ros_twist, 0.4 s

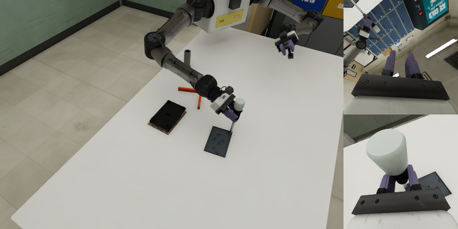R 660 -444 140, 84 33 -43, 34 -94 -5, 31. L 539 -47 255, 67 -74 3, 54 52 66, 27. Base. Camera 1080 -1011 865, -57 35 -74, 52 86 0

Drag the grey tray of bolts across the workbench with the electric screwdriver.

right_twist: {linear: {x: -0.052, y: 0.124, z: 0.001}, angular: {x: -0.01, y: 0.01, z: 0.14}}
right_gripper: {position: 0.000}
left_twist: {linear: {x: 0.000, y: 0.000, z: 0.000}, angular: {x: 0.00, y: 0.00, z: 0.00}}
left_gripper: {position: 0.026}
cmd_vel: {linear: {x: 0.000, y: 0.000}, angular: {z: 0.000}}
